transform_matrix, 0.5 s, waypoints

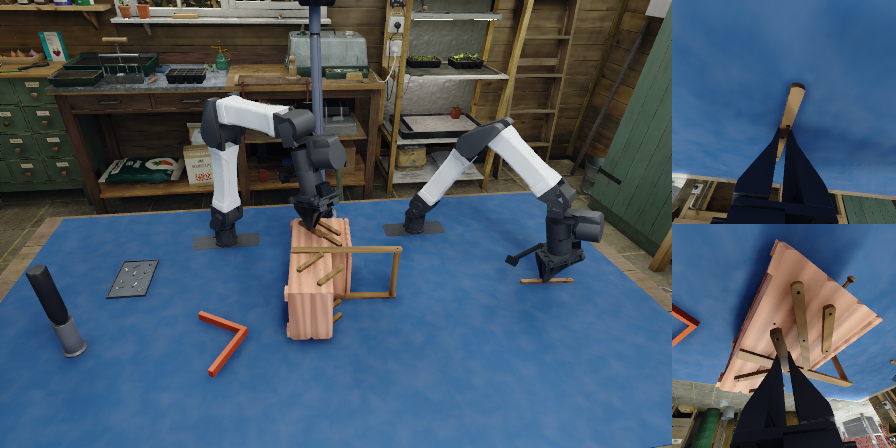R 286 -61 190, 25 19 -95, -60 80 0, 10. L 359 577 16, 3 34 -94, -100 9 0, 11. Camera 1113 -134 744, -82 14 -55, 15 99 2
right matrix: -0.762 -0.596 0.254 0.286 -0.563 0.803 0.193 -0.061 -0.319 0.005 -0.948 0.190; gripper: 0.010
left matrix: -0.085 -0.996 0.027 0.359 -0.935 0.089 0.342 0.577 -0.343 0.003 -0.939 0.016; gripper: 0.011

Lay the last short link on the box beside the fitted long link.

right matrix: -0.759 -0.596 0.262 0.289 -0.562 0.803 0.199 -0.062 -0.329 0.003 -0.944 0.177; gripper: 0.006
left matrix: -0.083 -0.996 0.026 0.359 -0.936 0.087 0.342 0.577 -0.343 0.004 -0.939 0.016; gripper: 0.007
